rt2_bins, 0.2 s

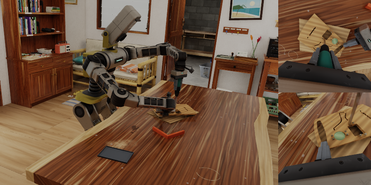R 444 -15 46, -41 70 -58, 86 51 0, 0. L 497 106 189, 0 0 -100, -43 -90 1, 32. Base. Camera 888 -1469 669, -37 88 -31, 91 41 6

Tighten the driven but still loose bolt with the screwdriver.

0 128 128 128 128 128 128 255 128 128 128 128 128 128 255 128 128 128
